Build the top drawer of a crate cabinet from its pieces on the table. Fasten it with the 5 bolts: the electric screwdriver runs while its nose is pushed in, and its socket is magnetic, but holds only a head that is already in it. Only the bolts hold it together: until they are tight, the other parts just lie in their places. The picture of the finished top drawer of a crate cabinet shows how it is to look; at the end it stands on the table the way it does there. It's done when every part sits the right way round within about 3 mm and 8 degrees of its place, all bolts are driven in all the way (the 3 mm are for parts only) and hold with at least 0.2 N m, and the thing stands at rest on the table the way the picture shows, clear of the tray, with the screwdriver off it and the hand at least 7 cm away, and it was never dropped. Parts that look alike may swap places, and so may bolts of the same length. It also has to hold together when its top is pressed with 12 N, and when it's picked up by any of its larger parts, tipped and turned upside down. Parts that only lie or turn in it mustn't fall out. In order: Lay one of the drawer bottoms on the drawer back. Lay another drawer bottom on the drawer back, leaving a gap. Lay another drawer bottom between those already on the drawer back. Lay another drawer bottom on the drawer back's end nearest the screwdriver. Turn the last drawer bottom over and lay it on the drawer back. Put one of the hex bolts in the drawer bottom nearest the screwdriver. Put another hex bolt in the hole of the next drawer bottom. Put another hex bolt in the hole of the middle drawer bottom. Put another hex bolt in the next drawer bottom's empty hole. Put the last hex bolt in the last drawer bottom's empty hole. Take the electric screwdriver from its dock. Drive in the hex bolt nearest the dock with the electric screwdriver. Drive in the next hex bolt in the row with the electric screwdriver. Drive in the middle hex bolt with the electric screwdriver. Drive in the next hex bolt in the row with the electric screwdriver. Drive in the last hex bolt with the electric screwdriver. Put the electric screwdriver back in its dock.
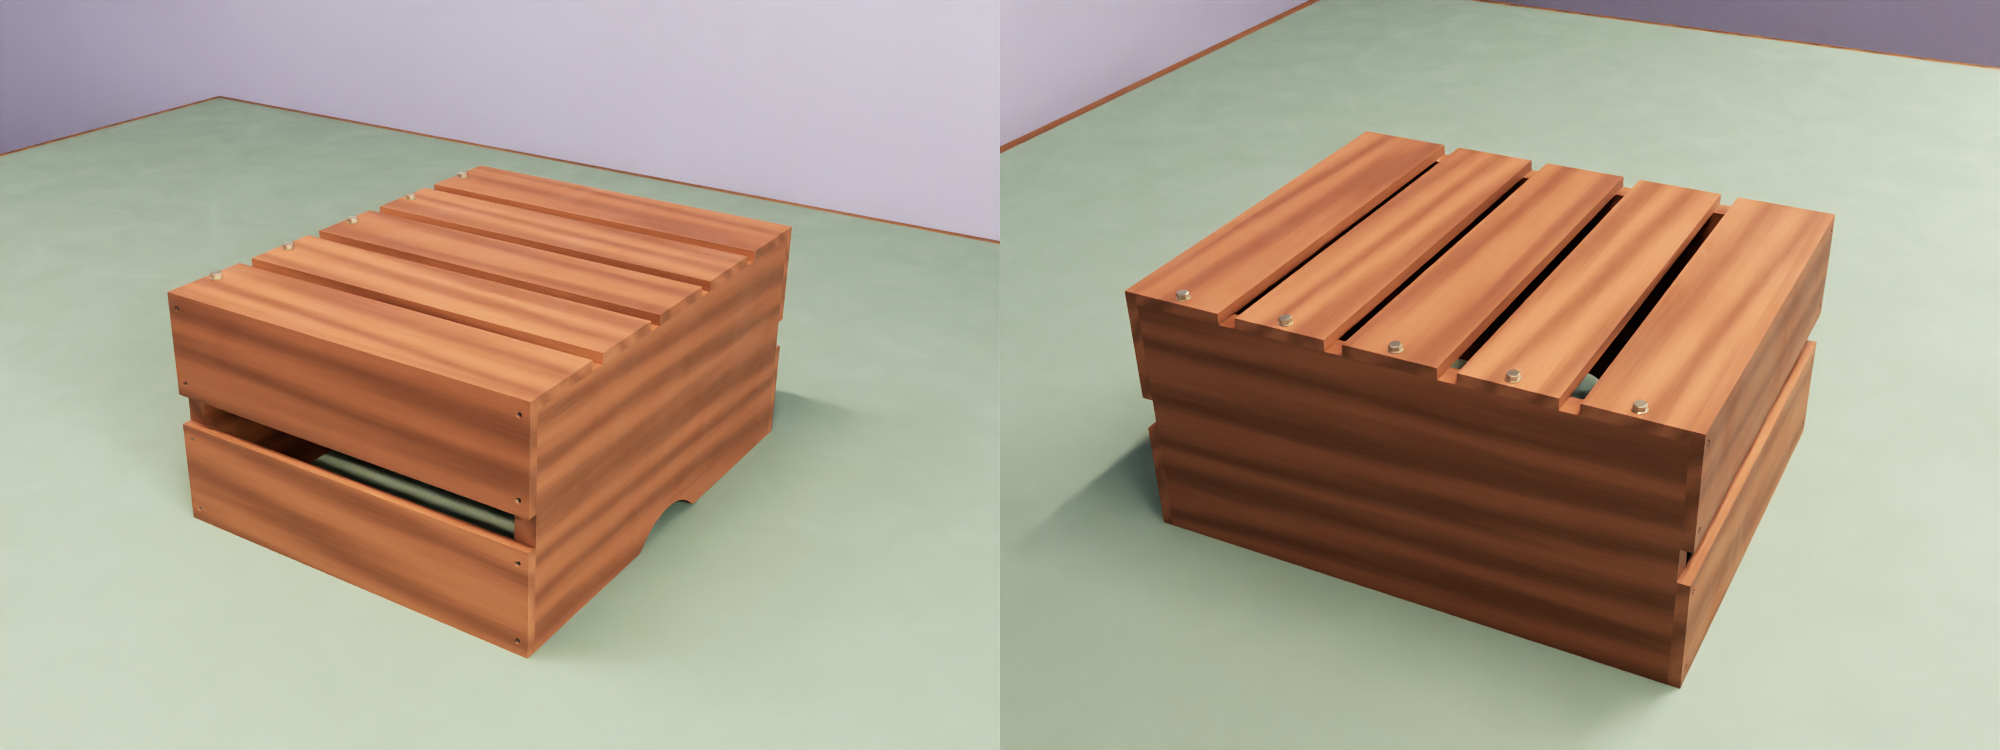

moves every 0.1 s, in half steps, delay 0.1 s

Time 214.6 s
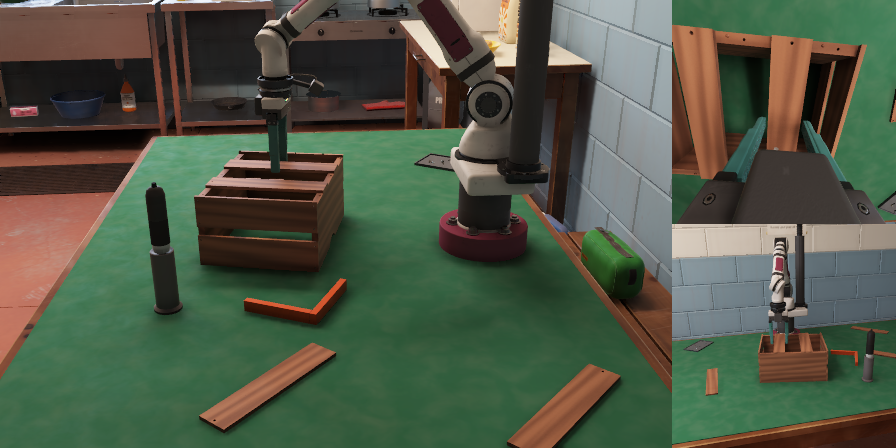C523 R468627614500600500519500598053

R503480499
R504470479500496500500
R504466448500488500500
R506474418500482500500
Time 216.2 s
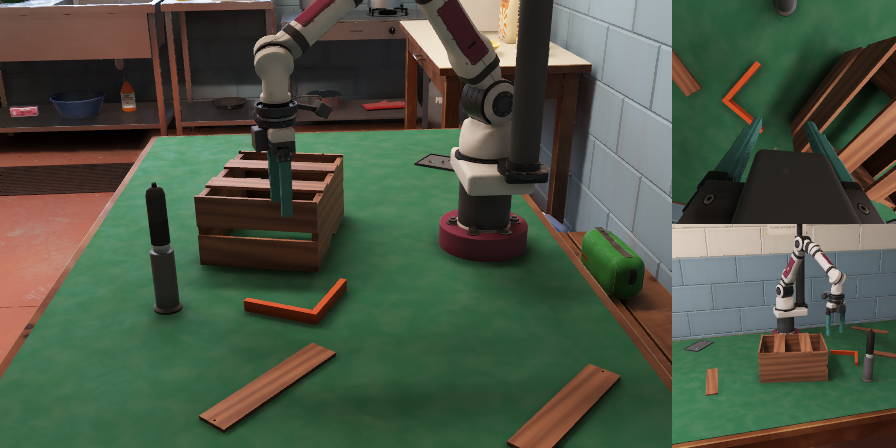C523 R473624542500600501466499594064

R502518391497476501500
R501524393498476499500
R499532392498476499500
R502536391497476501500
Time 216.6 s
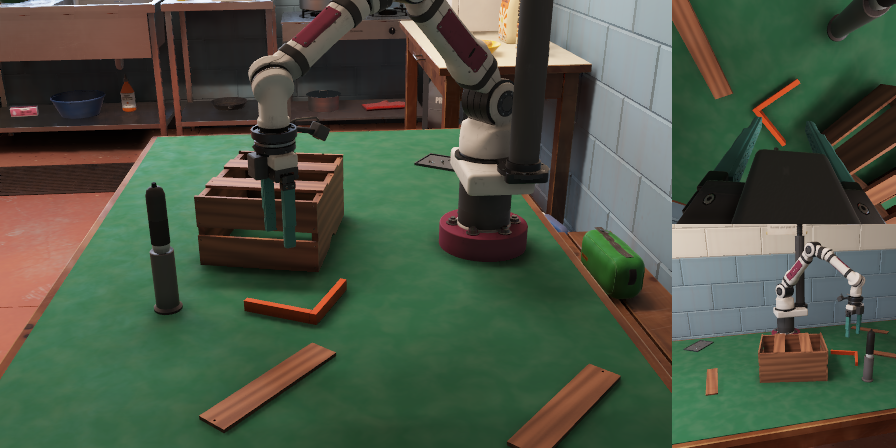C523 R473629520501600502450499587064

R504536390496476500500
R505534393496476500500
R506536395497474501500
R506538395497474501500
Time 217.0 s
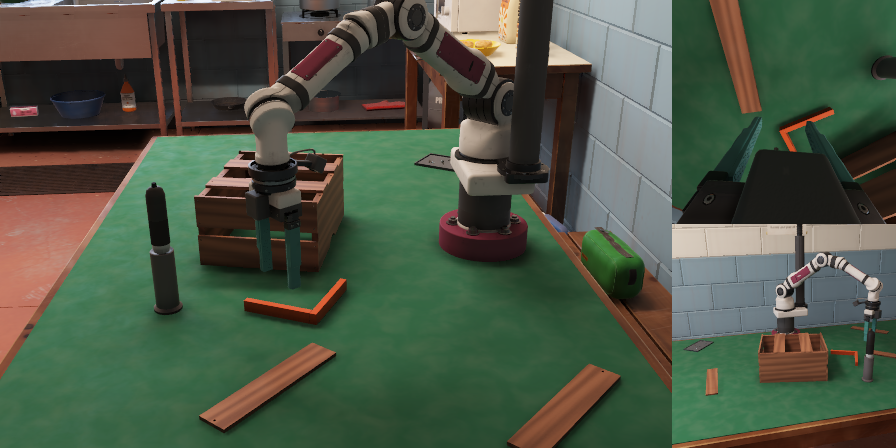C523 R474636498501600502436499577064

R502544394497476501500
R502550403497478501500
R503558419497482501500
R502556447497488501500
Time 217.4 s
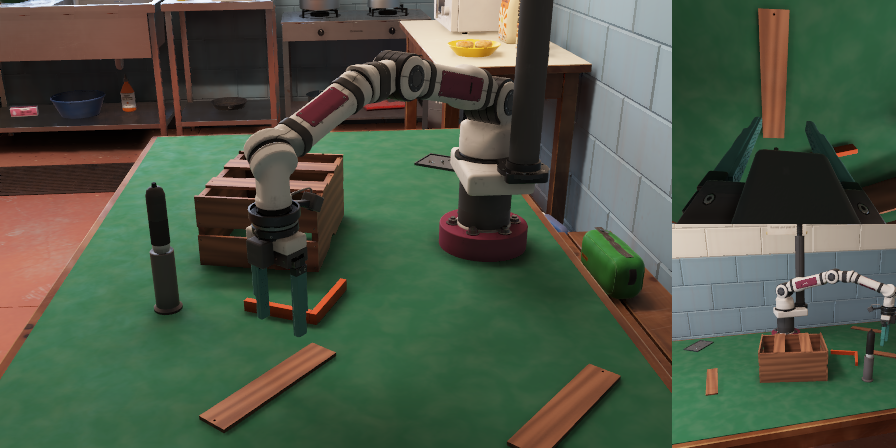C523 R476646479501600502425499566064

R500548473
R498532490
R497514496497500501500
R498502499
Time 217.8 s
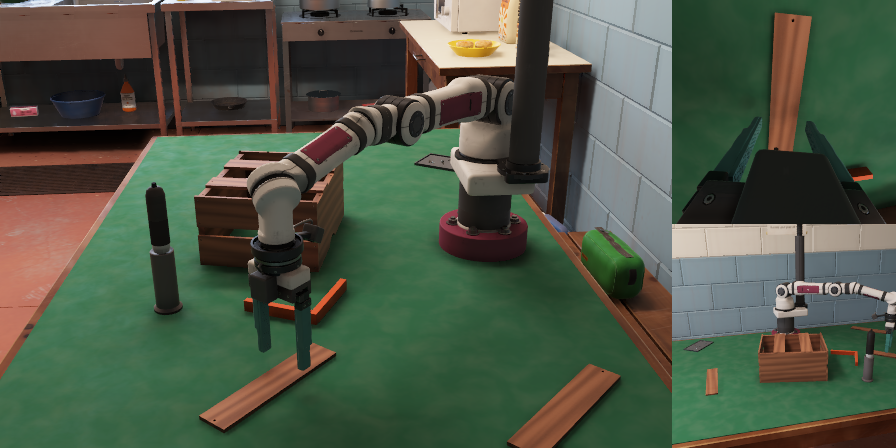C523 R476653476501600501424500564064

hold
hold
hold
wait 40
R500504500
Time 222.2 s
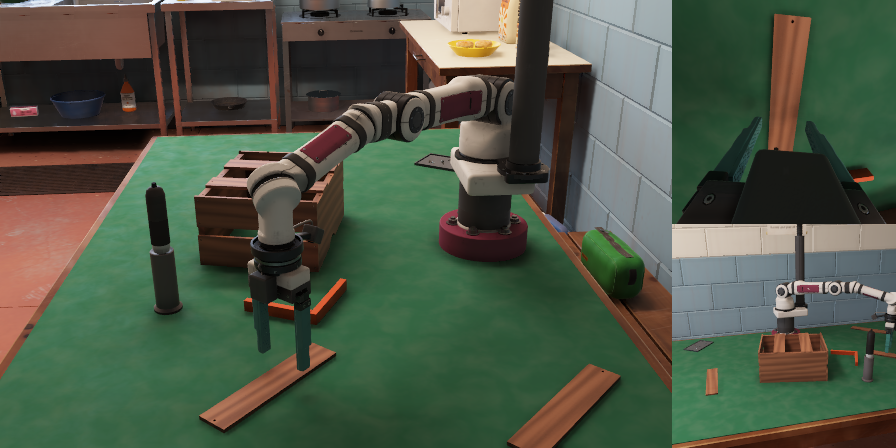C523 R476652476500600501424500564064

R499512497
R498520495500500500492
R499524497
R498524499
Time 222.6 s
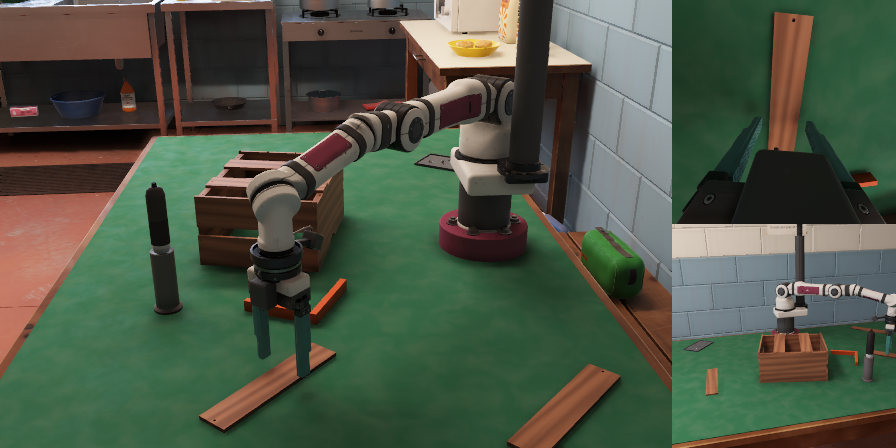C523 R476656475501600501424500564064

R498520499
R498514499
R500508500
hold
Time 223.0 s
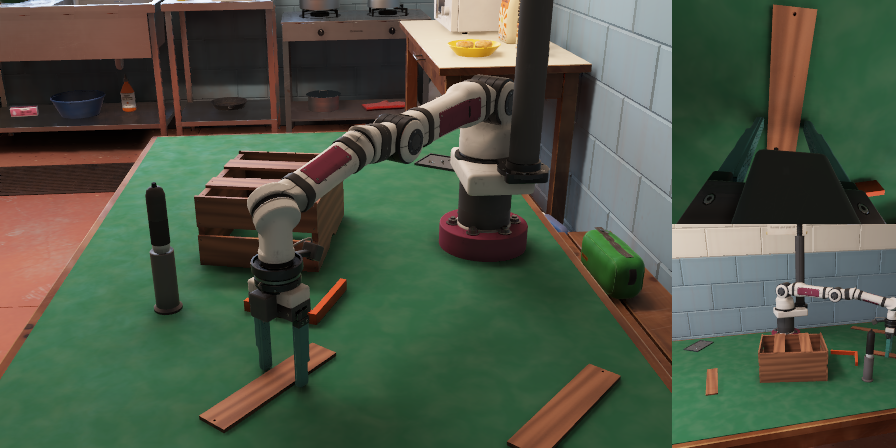C523 R475659475500600501424500564056

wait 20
R500500500500500500482
hold
hold
hold
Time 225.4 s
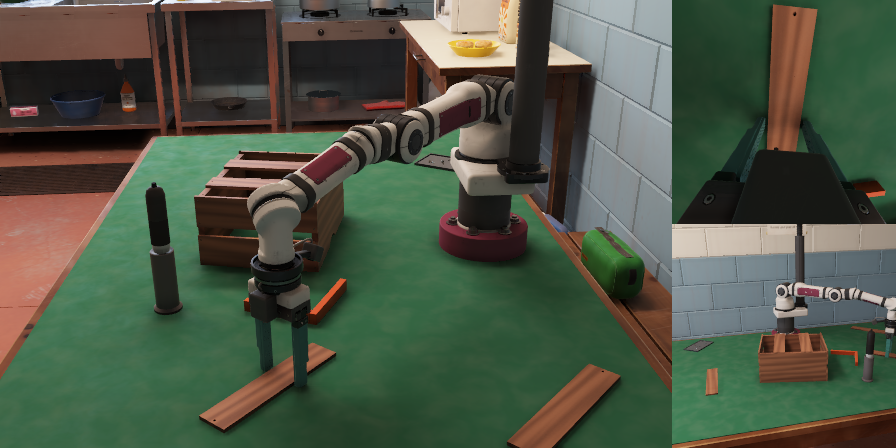C523 R475659475500600501424500564046

hold
hold
hold
R500500500500500500490
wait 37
R500494500
R500480500
R499462511500502500500
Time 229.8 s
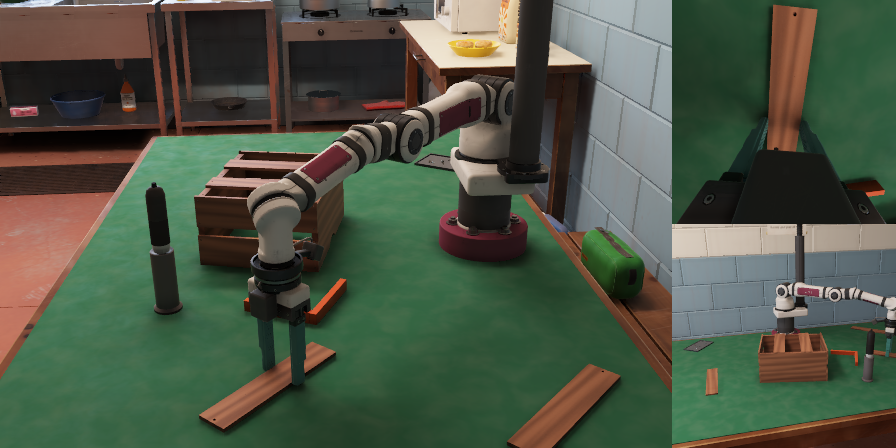C523 R475657475500600501424500564046

R501450534500508500500
R502442557500516500500
R503440578500522500500
R502444593501524498500
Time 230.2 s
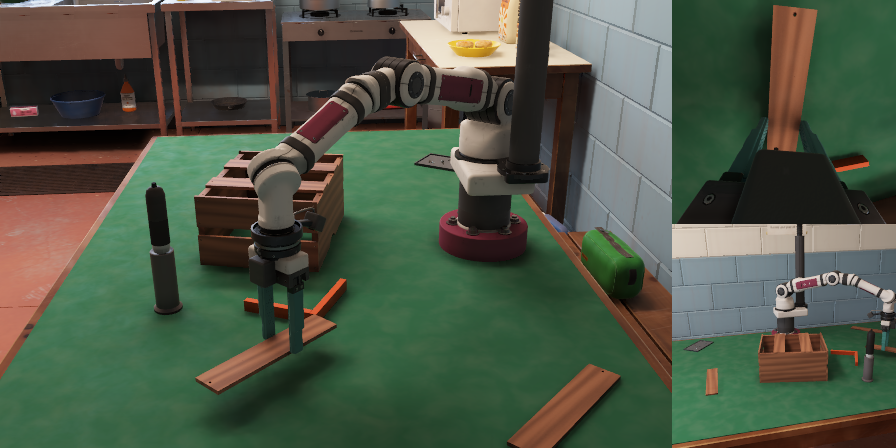C523 R475647485499600499430500572046

R503450600501526498500
R502454602504526497500
R500454606504526497500
R498454606504526497500
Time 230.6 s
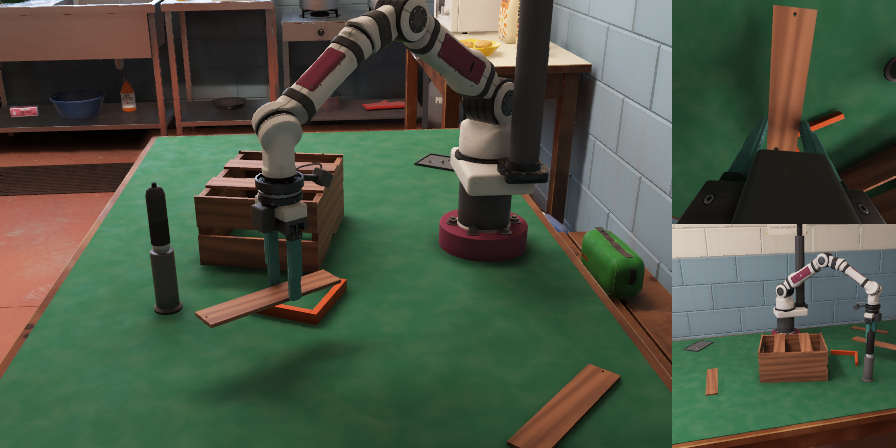C523 R475637506500600499445501583046

R497456604503526499500
R496458601503526499500
R493462602503526499500
R492466604504526497500
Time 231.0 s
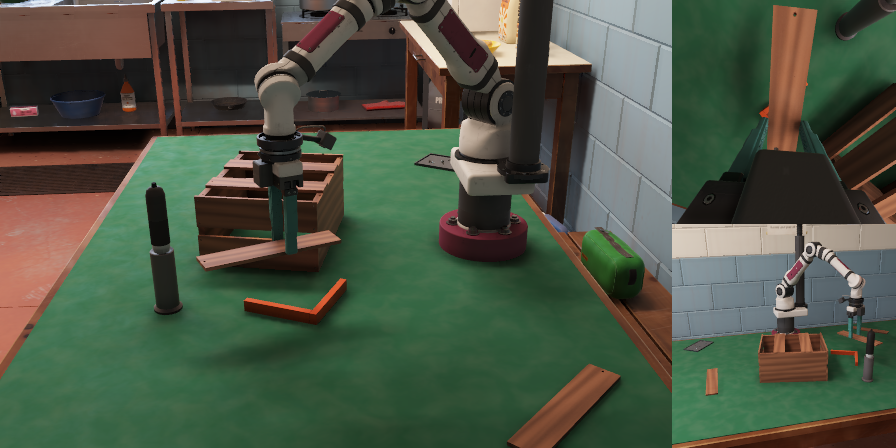C523 R474628527500600499461501592046

R493470606504526497500
R495470607503526499500
R497472608503526499500
R498476609503526499500
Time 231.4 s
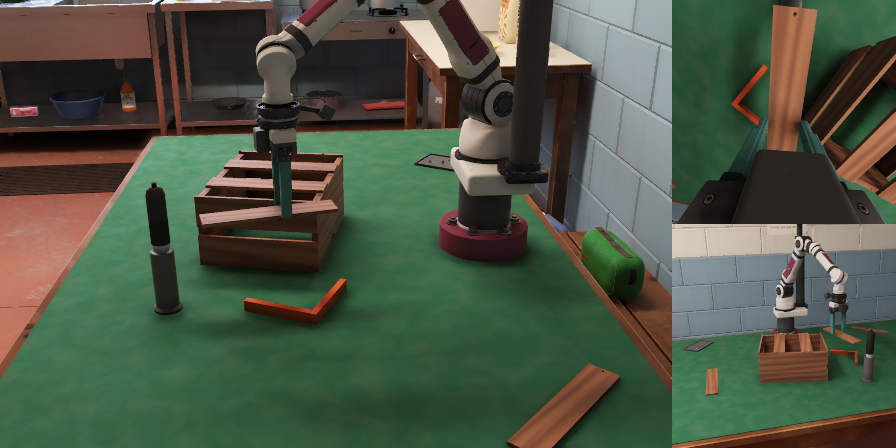C523 R473622549500600499479501598046

R498480609503526499500
R498484609503526499500
R499486612504526500500
R501490613504526500500
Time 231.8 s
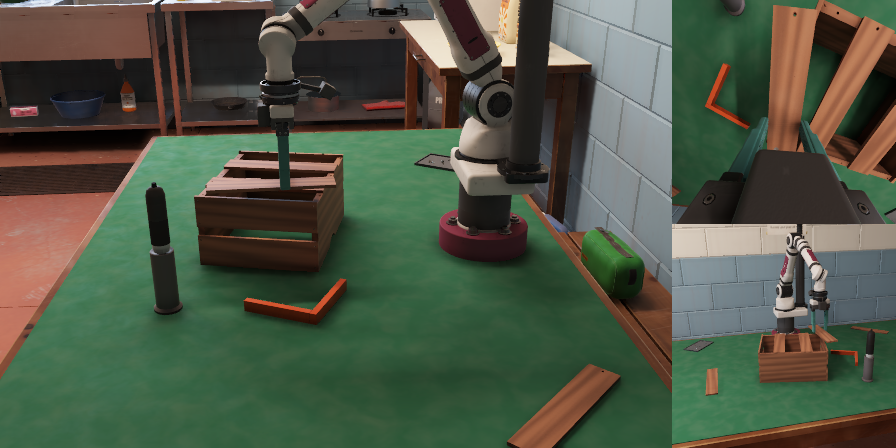C523 R473618572500600499497501600046

R497496613503526499500
R495502607503526499500
R493510597503522499500
R494516573503516499500
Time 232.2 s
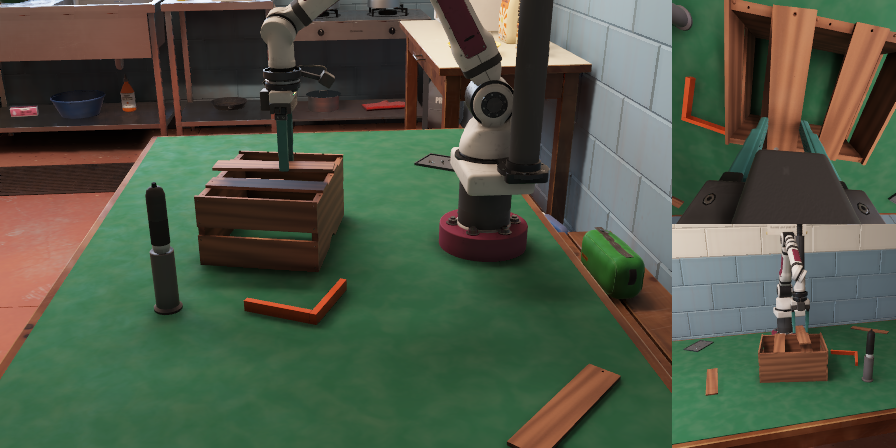C523 R473618593500600499515501599046

R494524542503510499500
R496524516
R498516504
hold
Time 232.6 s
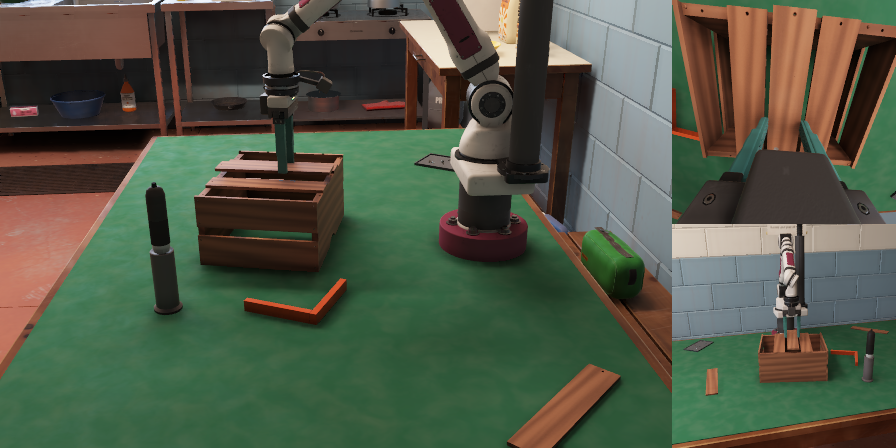C523 R472623599501600500519500598046

hold
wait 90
R499504502
R498508504
R499510502
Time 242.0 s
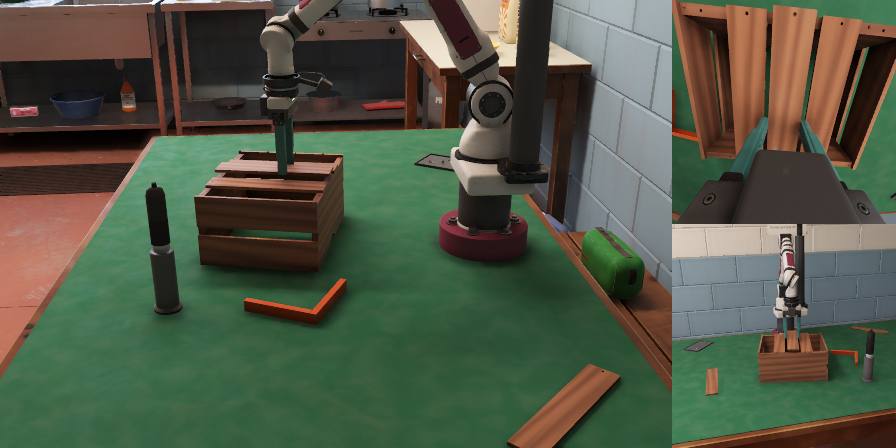C523 R472623599501600500519500598046

R500510500
R498508499
R498506499
hold
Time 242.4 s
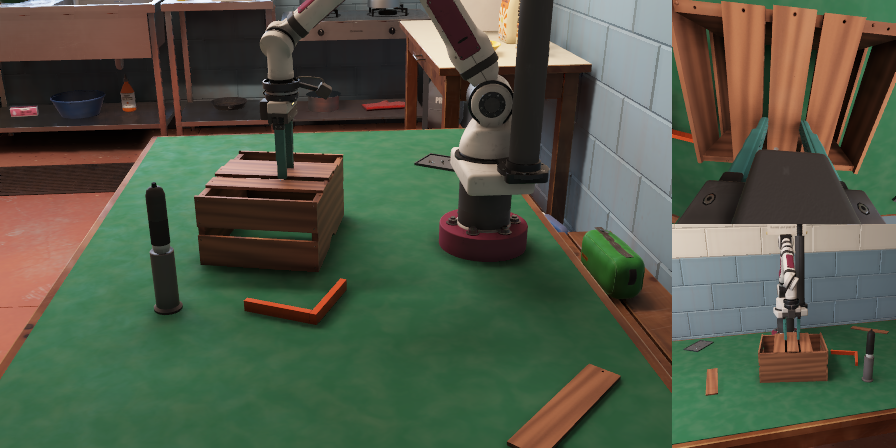C523 R472625599501600500519500598046

R500500500499500502515
R500500500499500502507
hold
hold
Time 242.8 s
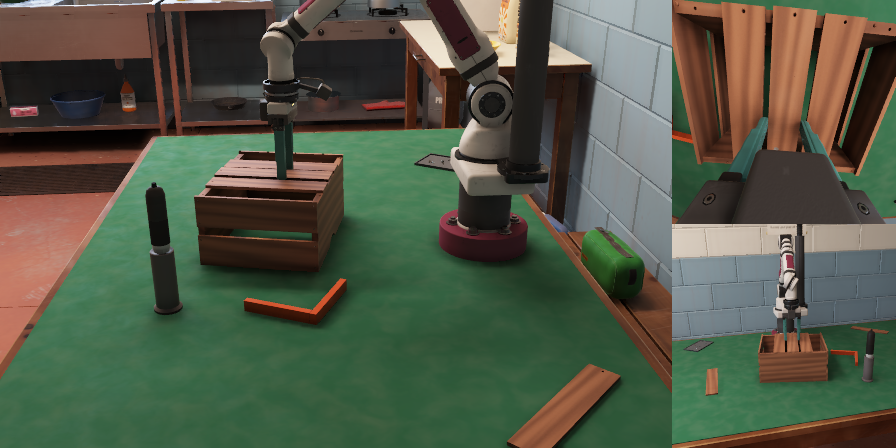C523 R472625599500600500519500598060

hold
hold
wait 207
R500492500
R499480497
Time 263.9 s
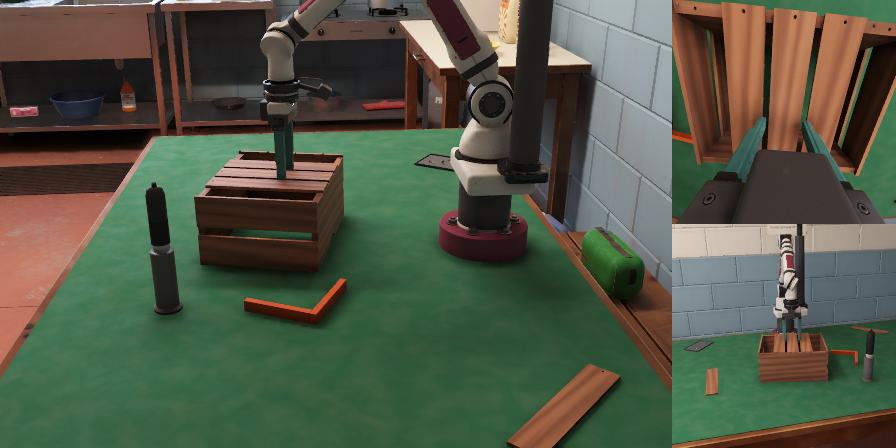C523 R472625599500600500519500598053

R511470479500486500500
R529468456501466498500
R543474437501448498500
R551484425500438500500
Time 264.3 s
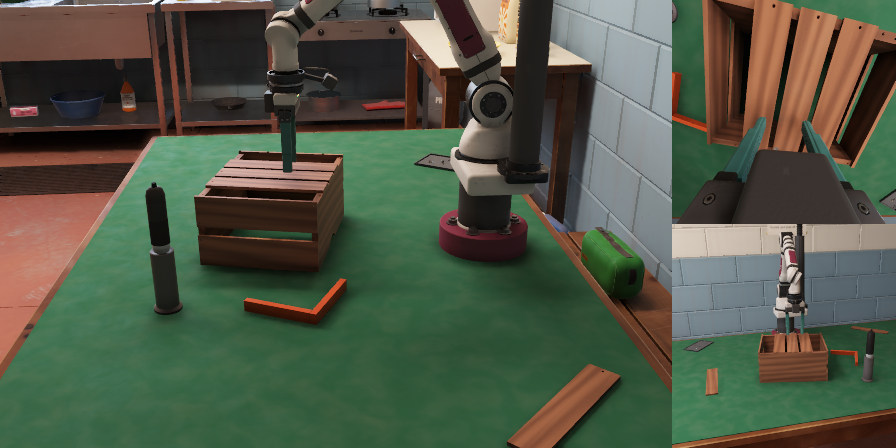C523 R477619591500600501498499600053

R556490421498434499500
R557494419499434497500
R558498417499434497500
R560502418499432497511
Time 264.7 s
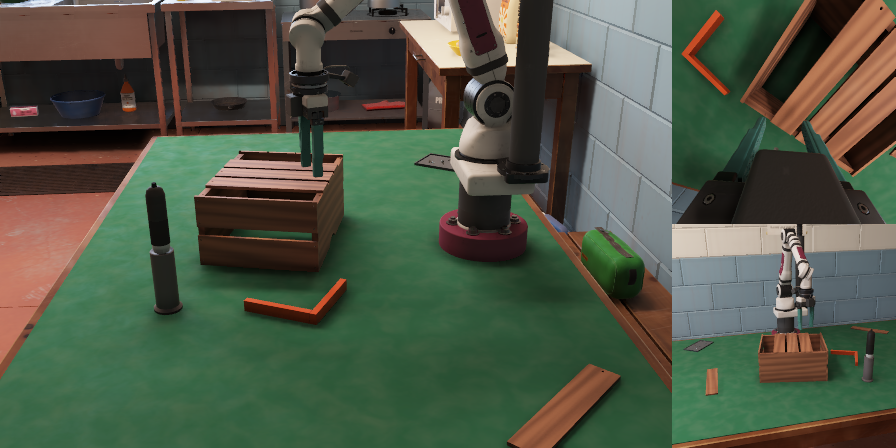C523 R488617575500600501453499588053

R558506417498432499500
R557508414496432498500
R558510413497432496500
R558510413499432497500
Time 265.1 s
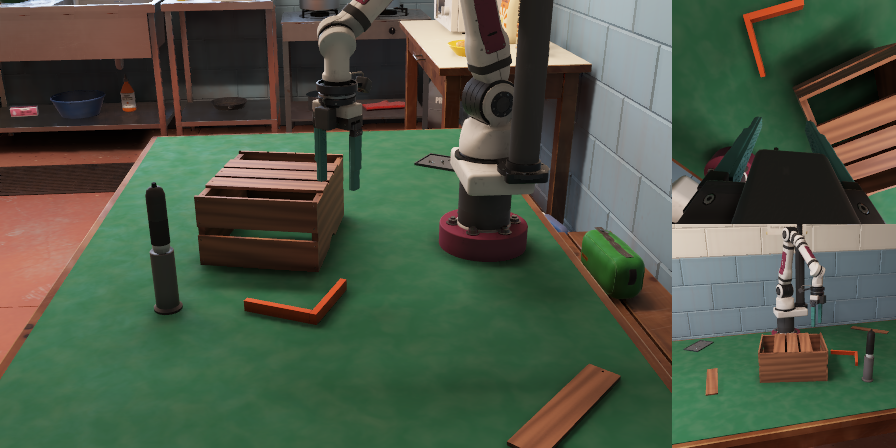C523 R500619558500600501418499557064

R556512412498434499500
R554514411496434498500
R555518414497432496500
R557518414497432496500
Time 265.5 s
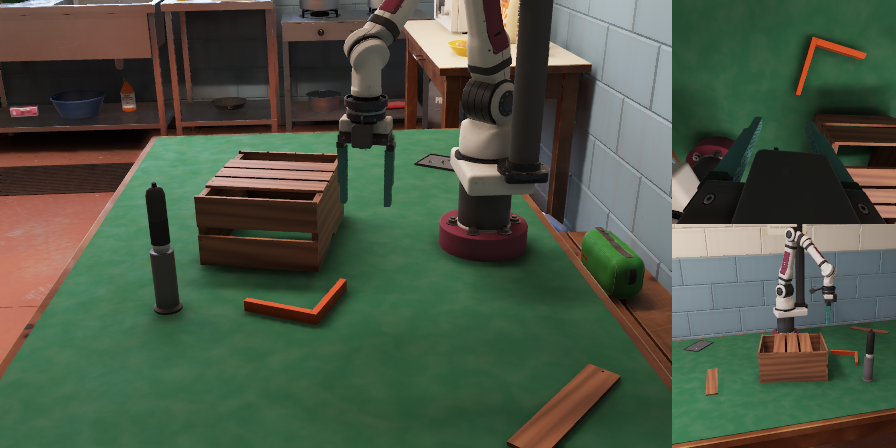C523 R511622540499600502401499513064

R557514414496432498500
R559510411496432498500
R558510413496432498500
R557510414497432496500
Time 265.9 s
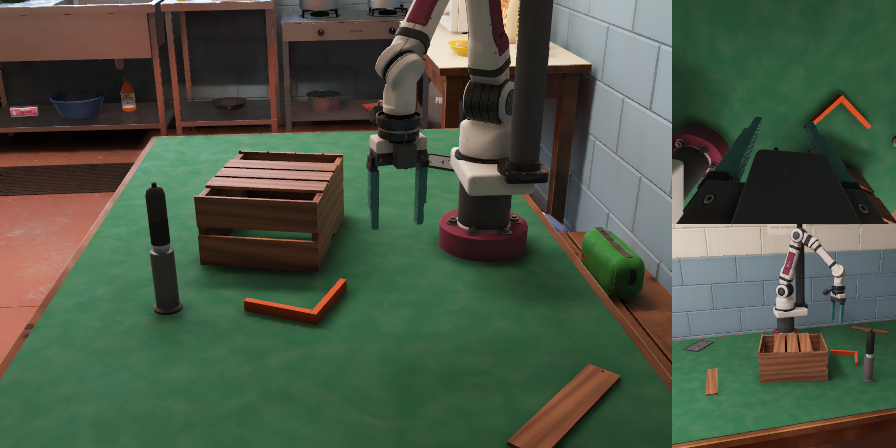C523 R523624523499600502406500465064

R554512415497434496500
R552514414496434498500
R555516414496432498500
R559518415496432498500
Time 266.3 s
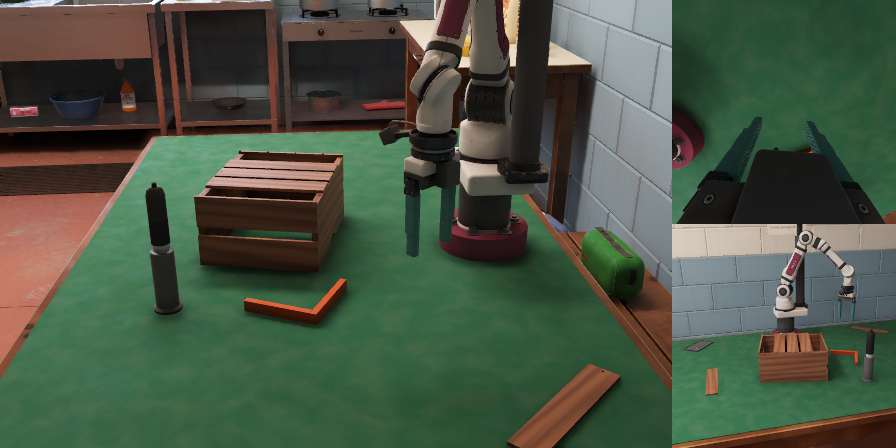C523 R534627506499600502433501426064

R558520417498432499500
R556522416498432499500
R555524418496434498500
R556528421496434498500
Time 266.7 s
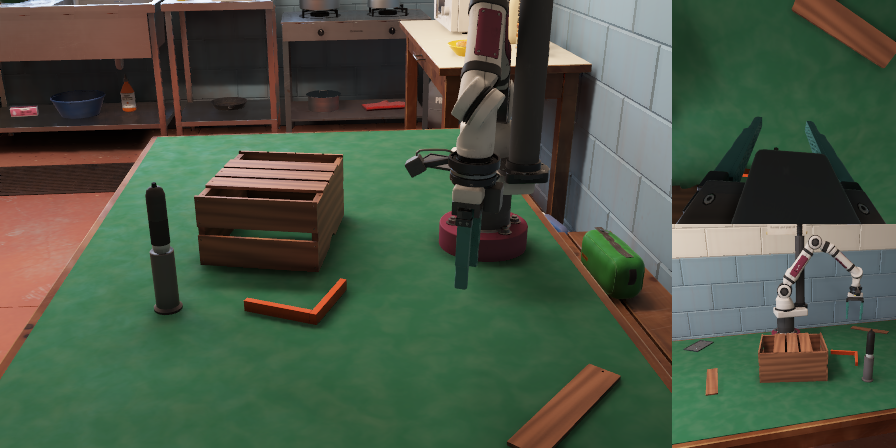C523 R546631489499600502474501403064

R554530424496432498500
R554530424496432498500
R555530423496432498500
R557530419498434499500
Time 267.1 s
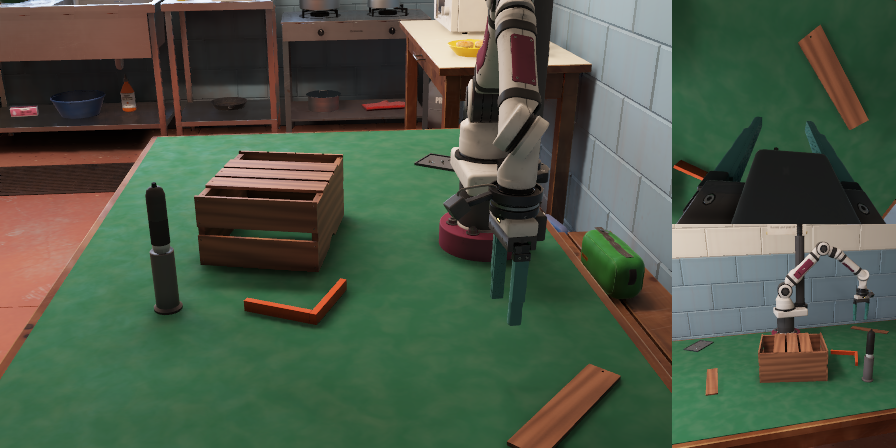C523 R557637474499600501522501402064

R558534417498432499500
R558540417496432498500
R550548429496440498500
R539554441496452498500
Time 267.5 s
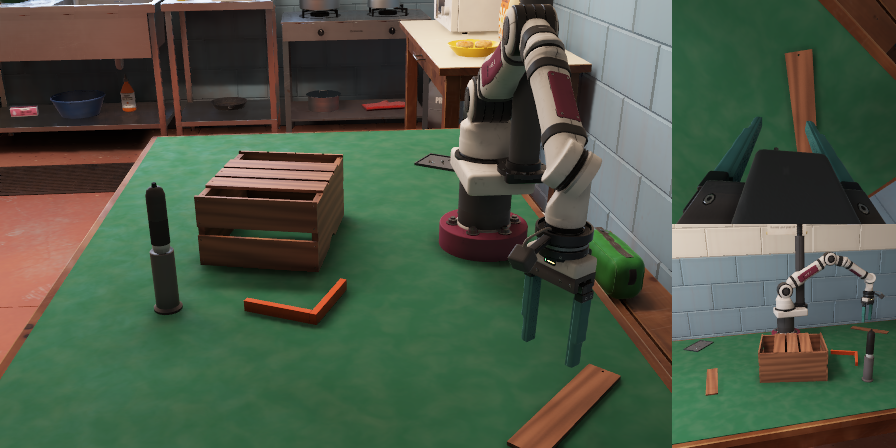C523 R568645458499600501563502422064

R523548463496470498500
R509538482
R502522492
R501510498
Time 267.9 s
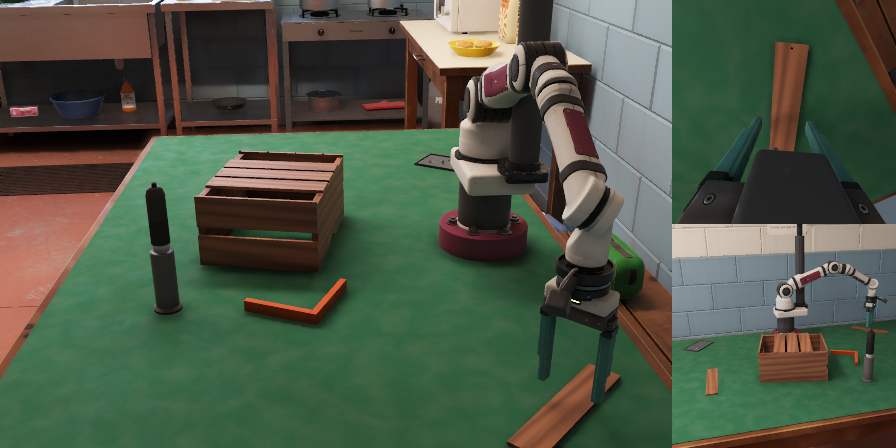C523 R571653453500600500573500431064

hold
hold
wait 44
R500502500
R499506497
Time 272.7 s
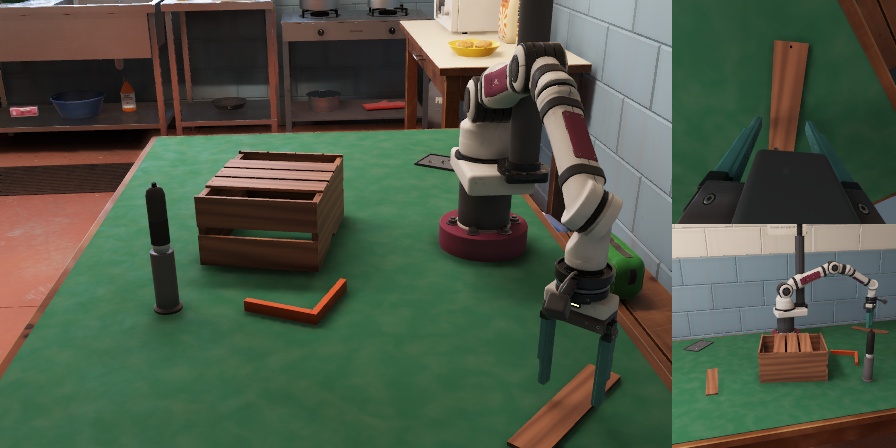C523 R571653453500600500573500431064

R499512497500500500492
R501520498
R502526501
R500522500
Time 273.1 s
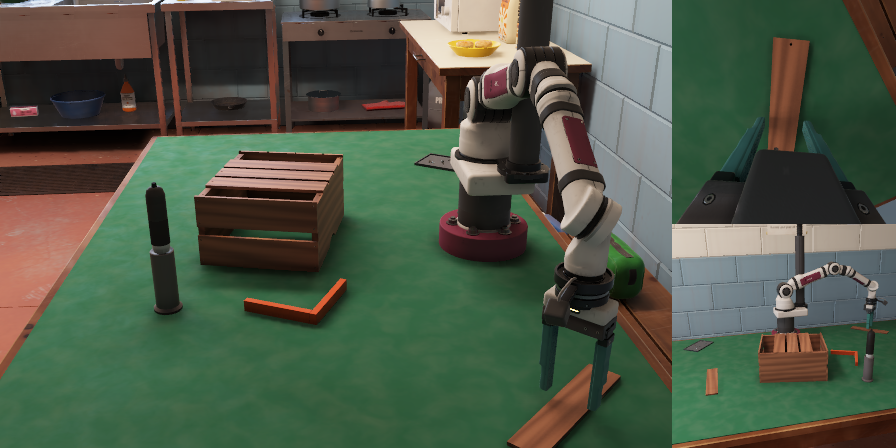C523 R571656453500600500573500431056

R498514499
hold
R500502500
hold
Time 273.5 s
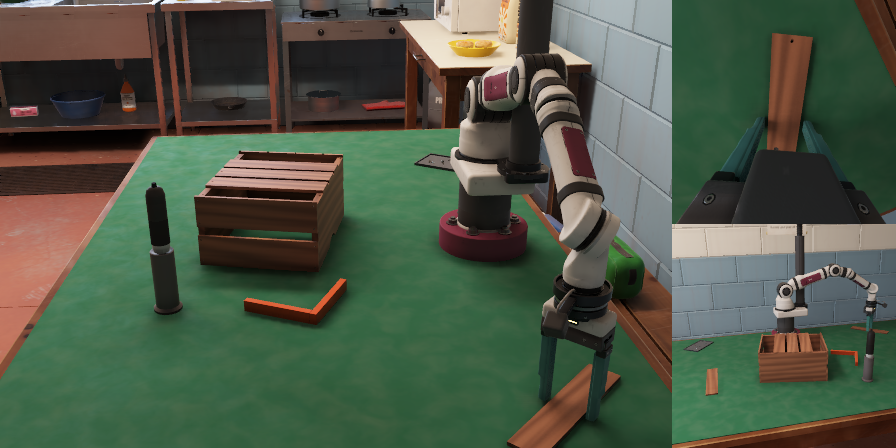C523 R571659453500600500573500431056

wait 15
R500502500
R500502500500500500482
hold
hold
hold
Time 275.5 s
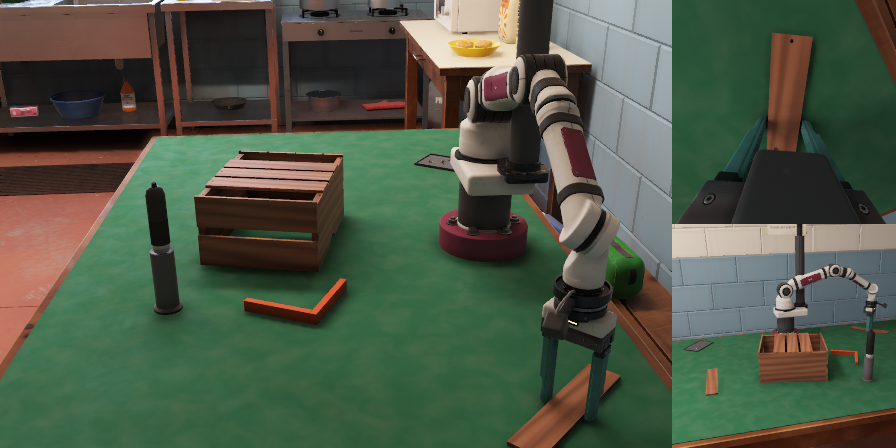C523 R571659453500600500573500431046

hold
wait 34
R500494500
R499482502
R492466512500510500500
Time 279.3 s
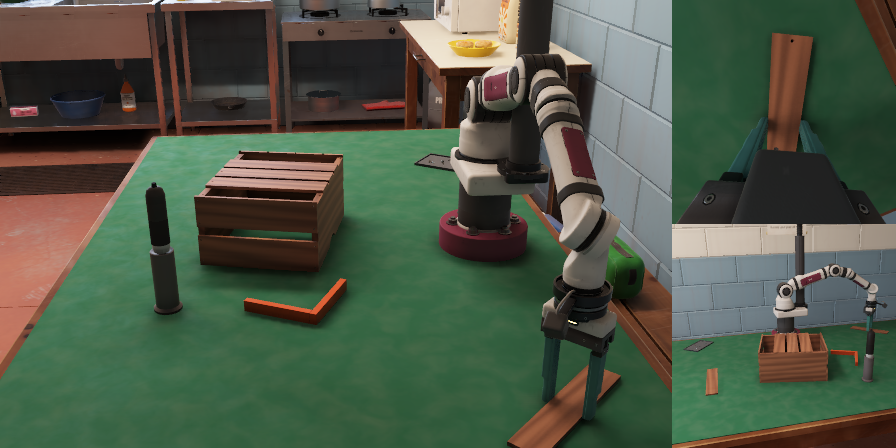C523 R571658453500600500573500431046

R477454528500528500500
R461450545500546500500
R449454557503560499500
R443456563503568499500
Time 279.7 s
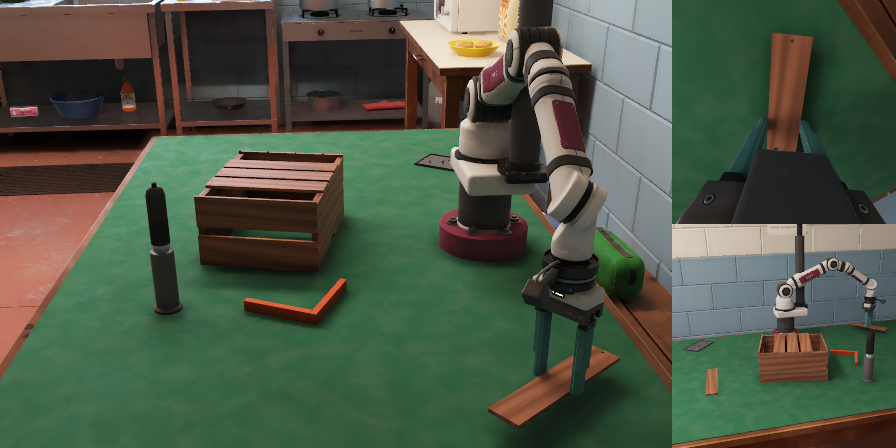C523 R565649459500600498555498416046

R439456568504570500500
R435456570504570500500
R437462571504570500500
R437464571502570501500
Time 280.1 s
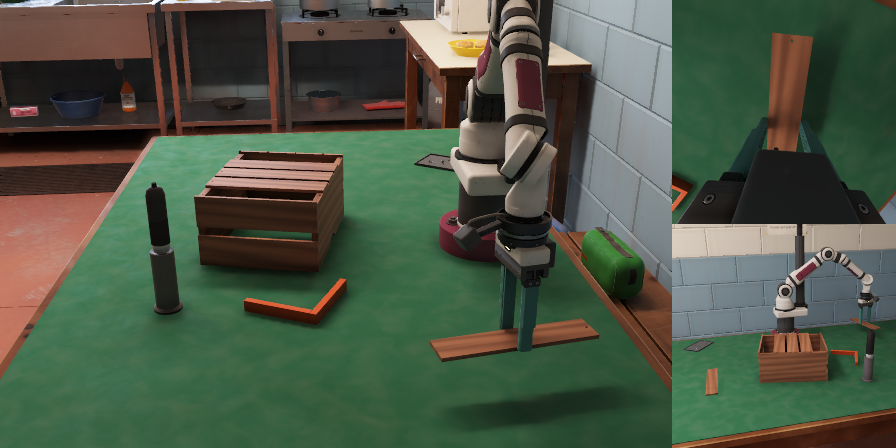C523 R553640473501600499508499400046

R433464569502570501500
R432466568504570500500
R432472568504572500500
R432474571504572502500
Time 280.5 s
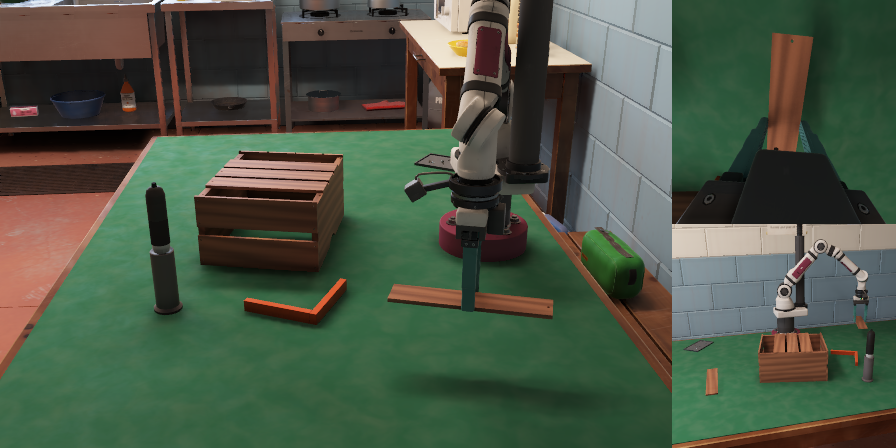C523 R539633487501600499460500409046

R433474574502570501500
R435474575502570501500
R435476575503570499500
R435478575504570500500
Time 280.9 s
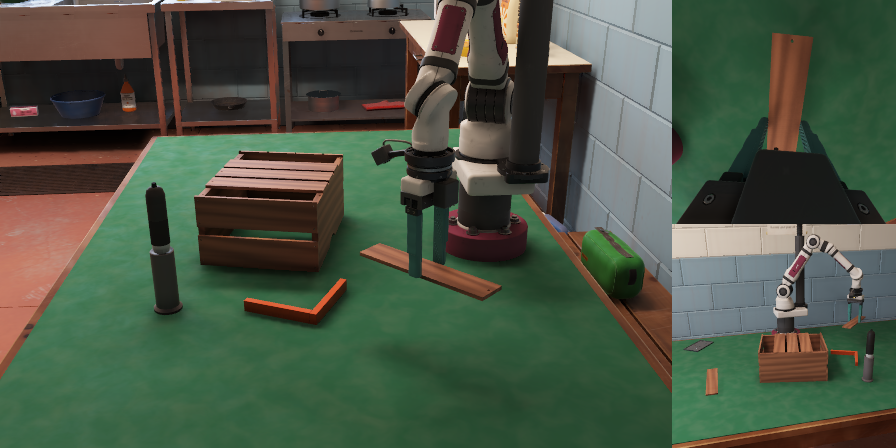C523 R526628502501600499420500440046

R435480575504570502500
R437482576504570502500
R437484576502570501500
R435484575502570501500
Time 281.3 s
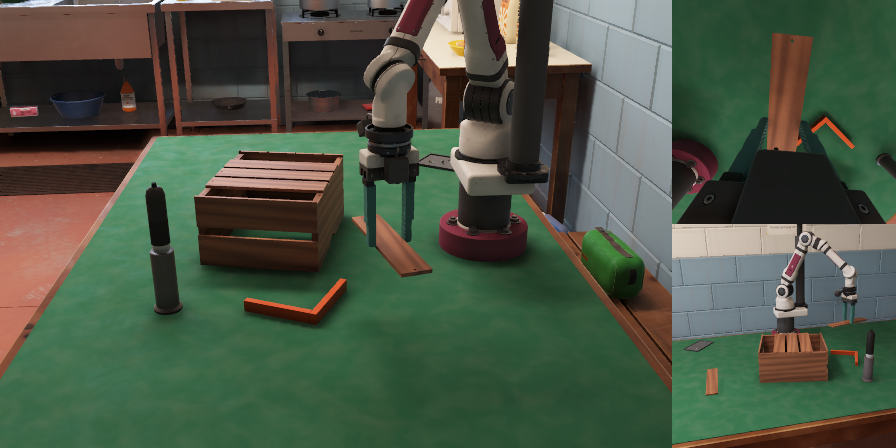C523 R513624517501600499401501485046

R430480572502570501500
R428482571504570502500
R428486571504572502500
R432490573502572501500
